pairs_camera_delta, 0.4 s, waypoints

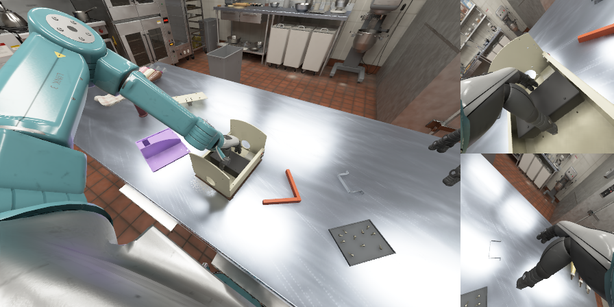R 488 19 350, 0 66 75, 52 -64 56, 96, tips 15 -9 124, 21 103 125, 4 103 125. L 1 20 597, 1 66 75, -61 60 -52, 93, tips 15 8 124, 21 -100 126, 4 -100 126. Base. Head 32 49. Camera 520, 0 -66 -75

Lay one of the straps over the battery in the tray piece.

R: position x=+0 y=+0 z=+0 rotation rx=+0.1 ry=+0.0 rz=-0.1 thumb thumb_x=+0 thumb_y=-1 thumb_z=+0 index index_x=+0 index_y=+0 index_z=+0 middle middle_x=+0 middle_y=+0 middle_z=+0 | L: position x=+0 y=-2 z=-4 grip=+1 thumb thumb_x=+0 thumb_y=+1 thumb_z=+0 index index_x=+0 index_y=+0 index_z=+0 middle middle_x=+0 middle_y=-2 middle_z=-1 | base forward=+0 left=+0 turn_left=+0.0 | head pan=-0.1 tilt=+0.0
